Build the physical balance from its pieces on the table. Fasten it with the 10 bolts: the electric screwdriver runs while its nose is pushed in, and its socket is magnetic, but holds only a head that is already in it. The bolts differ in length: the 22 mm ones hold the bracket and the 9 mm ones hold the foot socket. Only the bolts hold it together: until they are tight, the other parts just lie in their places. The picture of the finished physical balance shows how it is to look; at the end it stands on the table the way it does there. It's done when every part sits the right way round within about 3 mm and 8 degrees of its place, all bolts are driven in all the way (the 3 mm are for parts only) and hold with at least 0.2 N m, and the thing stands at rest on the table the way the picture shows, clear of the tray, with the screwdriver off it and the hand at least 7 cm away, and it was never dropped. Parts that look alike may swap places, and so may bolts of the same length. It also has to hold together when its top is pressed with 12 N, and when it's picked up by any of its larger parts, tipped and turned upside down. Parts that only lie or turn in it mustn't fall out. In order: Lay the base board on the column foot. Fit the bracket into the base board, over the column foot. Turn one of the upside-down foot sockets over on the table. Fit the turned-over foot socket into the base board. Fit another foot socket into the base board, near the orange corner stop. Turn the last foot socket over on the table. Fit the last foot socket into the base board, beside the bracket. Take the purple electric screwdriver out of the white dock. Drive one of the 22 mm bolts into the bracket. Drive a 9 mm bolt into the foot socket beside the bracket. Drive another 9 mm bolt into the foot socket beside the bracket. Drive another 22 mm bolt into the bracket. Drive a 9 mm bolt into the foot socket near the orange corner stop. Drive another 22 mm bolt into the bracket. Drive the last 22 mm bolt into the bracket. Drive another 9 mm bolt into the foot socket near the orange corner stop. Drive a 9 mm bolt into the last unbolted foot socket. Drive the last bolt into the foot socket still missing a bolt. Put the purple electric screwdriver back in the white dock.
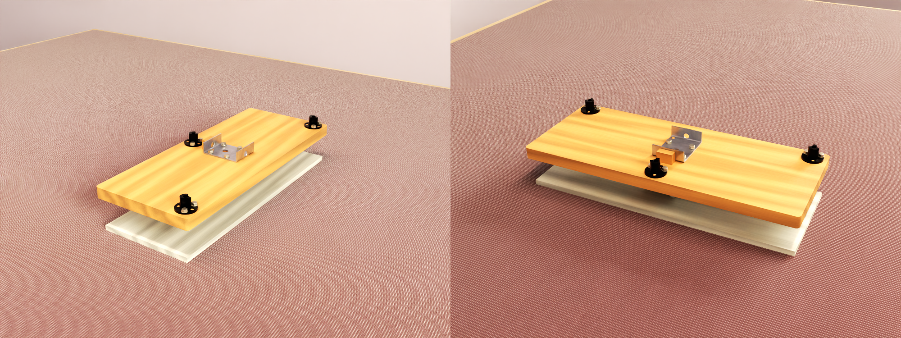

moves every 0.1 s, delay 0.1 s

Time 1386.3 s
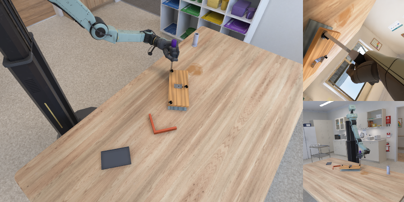C551 R535684481523500403597506523000t544576623i527549578m507548577r487545571e425641493

hold
hold
hold
hold
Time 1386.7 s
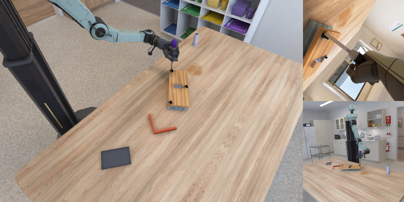C551 R535684481523500403597506523000t544576623i527549578m507548577r487545571e425641493

R499502500500500500500
R499501500501500500500m501508495
R498501499501500498500
R496502499501500496500
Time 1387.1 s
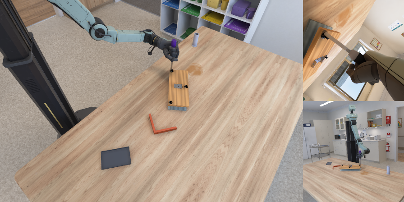C551 R535684481523501403597504523000t544576623i527549578m507548577r487545571e423642492

R490503498502500493500m500508495
R485504497504500489500
R482505496504501487500
R482506496504501487500
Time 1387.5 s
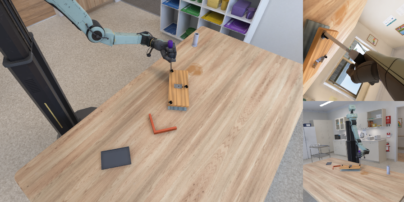C551 R529685479523503403597489523000t544576623i527549578m507548577r487545571e418645490

R484508496504500488500
R486508495504500489500
R491504497503500492500i500507492
R497501499m499508495
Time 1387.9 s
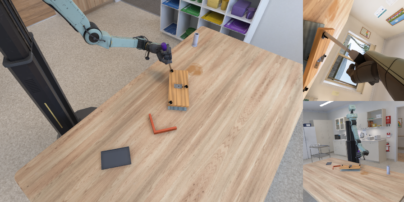C551 R523687477524505403594473521000t544576623i527549578m507548577r487545571e415647488

R500498500
R501495501
R500490501
R499485500
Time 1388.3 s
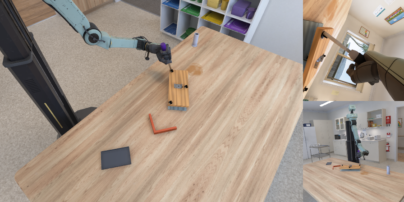C551 R524686477523504403594473522000t544576623i527549577m507548577r487545571e414647487

R499488500i501507493
hold
Rm500508495
hold
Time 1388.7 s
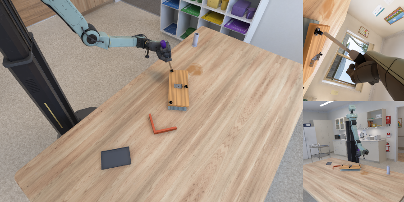C551 R523683477524504403594473522000t544576623i527549577m507548577r487545571e413648487

hold
hold
hold
R500499500
